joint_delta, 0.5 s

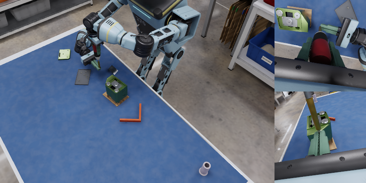R joints 59 26 -48 85 -66 57 -73, 501 0 171, -4 97 -23, 100 4 -1, 2. L joints 119 11 -84 81 -83 99 72, 502 13 331, 0 0 -100, 2 -100 0, 37. Torso joints 457. Base. Camera 1018 1024 1329, -40 -48 -78, -78 63 1

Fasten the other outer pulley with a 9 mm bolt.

R500500500500500500499499 L493495507496491505286490
